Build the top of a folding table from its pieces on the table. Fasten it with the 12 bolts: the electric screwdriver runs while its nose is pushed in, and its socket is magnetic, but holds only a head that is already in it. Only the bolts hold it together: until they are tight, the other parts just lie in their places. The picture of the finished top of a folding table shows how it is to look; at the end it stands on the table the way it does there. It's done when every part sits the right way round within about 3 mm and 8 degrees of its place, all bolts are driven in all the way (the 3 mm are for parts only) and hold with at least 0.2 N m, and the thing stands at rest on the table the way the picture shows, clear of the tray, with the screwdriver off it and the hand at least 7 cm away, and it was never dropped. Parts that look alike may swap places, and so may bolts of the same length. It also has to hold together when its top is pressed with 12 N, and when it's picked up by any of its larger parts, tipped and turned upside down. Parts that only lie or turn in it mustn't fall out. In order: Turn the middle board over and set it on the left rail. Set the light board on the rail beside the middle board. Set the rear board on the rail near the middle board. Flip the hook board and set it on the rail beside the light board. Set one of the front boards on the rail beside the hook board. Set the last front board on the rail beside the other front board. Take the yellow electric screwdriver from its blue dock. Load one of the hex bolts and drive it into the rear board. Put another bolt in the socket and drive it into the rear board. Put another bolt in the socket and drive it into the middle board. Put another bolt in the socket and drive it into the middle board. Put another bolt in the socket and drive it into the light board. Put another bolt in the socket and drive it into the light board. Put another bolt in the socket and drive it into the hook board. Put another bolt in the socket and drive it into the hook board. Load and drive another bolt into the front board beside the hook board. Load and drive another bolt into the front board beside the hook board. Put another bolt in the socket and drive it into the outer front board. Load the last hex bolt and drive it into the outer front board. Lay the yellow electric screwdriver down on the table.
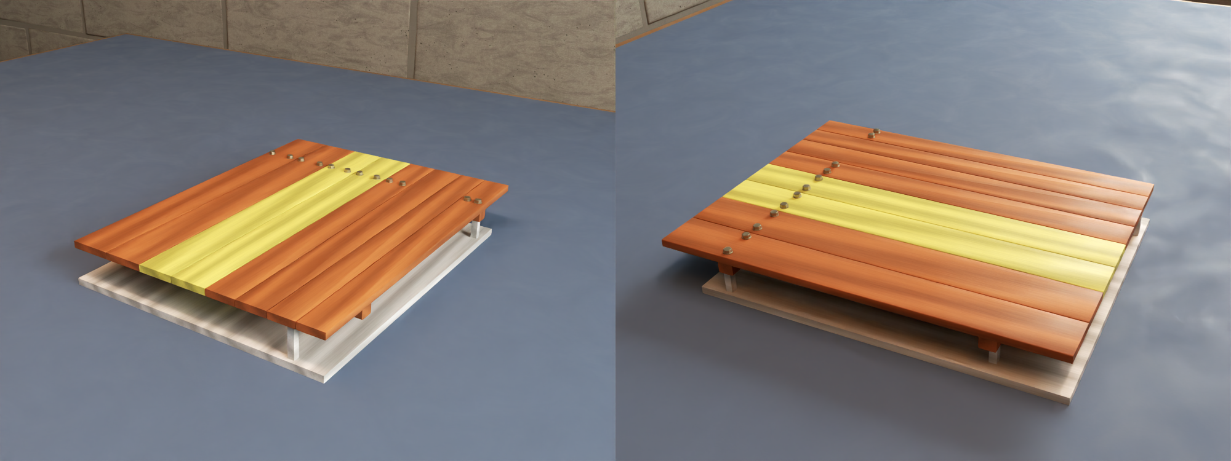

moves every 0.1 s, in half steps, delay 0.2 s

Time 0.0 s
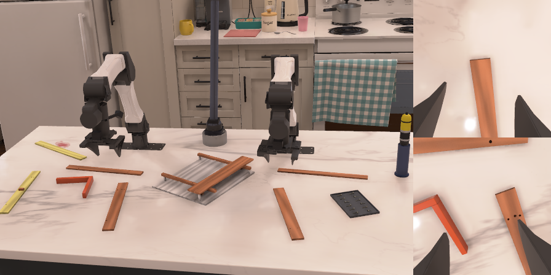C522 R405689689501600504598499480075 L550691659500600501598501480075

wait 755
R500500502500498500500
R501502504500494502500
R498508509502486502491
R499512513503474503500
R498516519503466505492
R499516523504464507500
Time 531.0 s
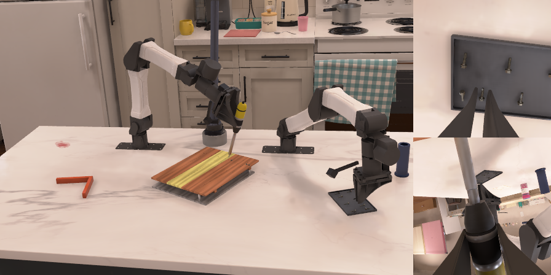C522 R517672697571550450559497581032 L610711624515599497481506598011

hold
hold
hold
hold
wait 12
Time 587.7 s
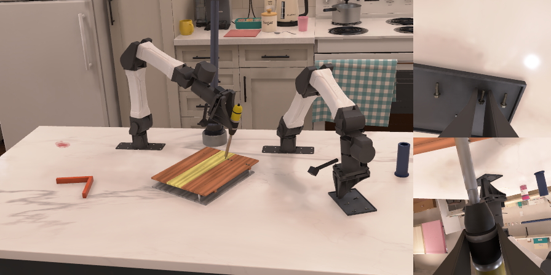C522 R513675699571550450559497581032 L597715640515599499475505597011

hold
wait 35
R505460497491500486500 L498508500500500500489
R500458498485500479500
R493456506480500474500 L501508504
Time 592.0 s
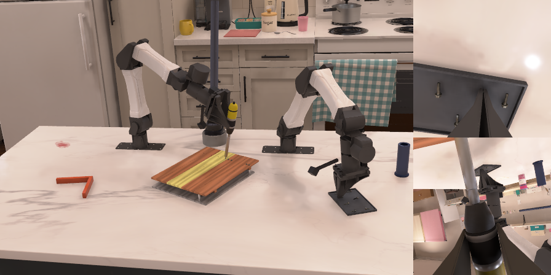C522 R511674700574541447559497581032 L597715639515599498475506597001

R488460509480500474500
R497460505484500481500
R502462500
hold
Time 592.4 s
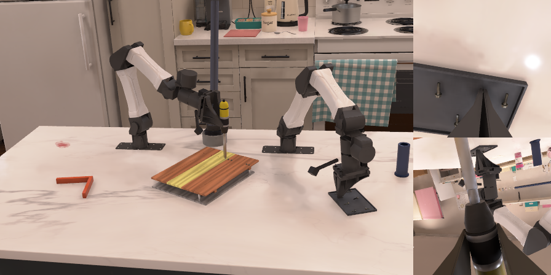C522 R506674704579523443559497581032 L597715639515599498475506597001

hold
hold
hold
hold
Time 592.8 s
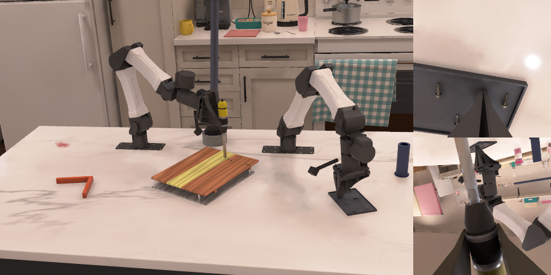C522 R506674704579521443559497581032 L597715639515599498475506597001

hold
hold
hold
hold
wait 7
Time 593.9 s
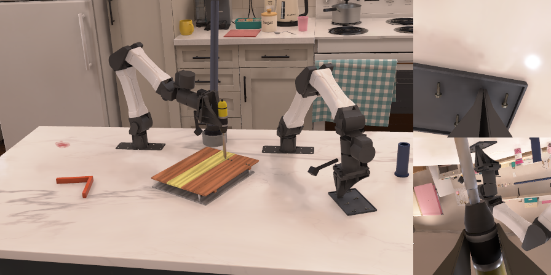C522 R506674704579522443559497581032 L597715639515599498475506597001

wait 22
R505462495492500490500 L499506504
R505464497 L498500502
R506474499494500493500 L495492497500502500500
R498502502500500500500 L491478488494506501500
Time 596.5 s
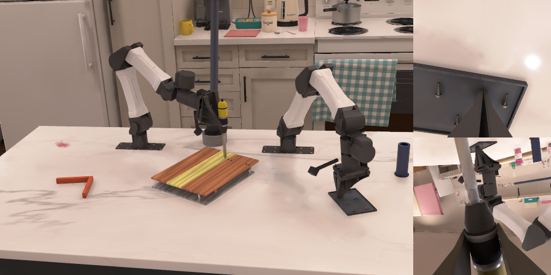C522 R505675704579522443559497581032 L597715639515599498475506597001

R490534508508500509500 L482470473488512502500
R481566516516500519500 L467470460482520502500
R473598528524500528500 L456472448476526503500
R459630537533500538500 L450472447472530504500
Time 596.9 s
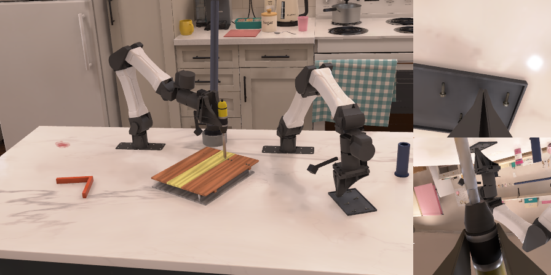C522 R505675705579522443559498581032 L595713637514599495479508597001

R448660552541500547500 L449474452472532504500
R434688563549500555500 L445478454474532501500
R423708572556500562500 L444480457474532501500
R421708572556500564500 L441480463476532503500
